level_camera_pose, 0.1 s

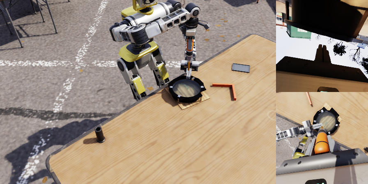R 227 850 1261, 0 100 0, -21 0 -98, 36. L 229 1086 1270, -21 10 -97, 98 1 -21, 2. Base. Camera 1188, -5 68 73, 100 8 0
R557713565500600500479500402036 L557771567479510403598501479002 B500500500

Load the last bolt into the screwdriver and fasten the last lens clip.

R557714565500600500479500402026 L557771567479510403598501479000
